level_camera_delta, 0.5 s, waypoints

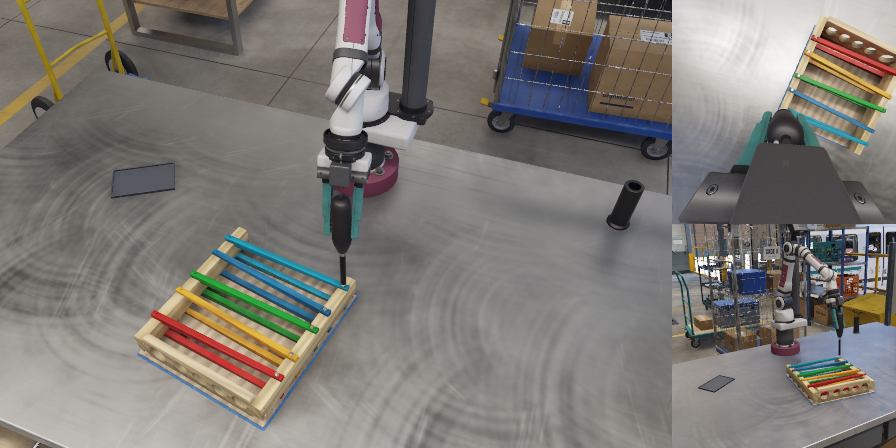R -7 756 698, -6 96 -29, -98 1 21, 36. Camera 1741, -2 73 68, 100 2 0

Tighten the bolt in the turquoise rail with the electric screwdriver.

R499505501500500500464
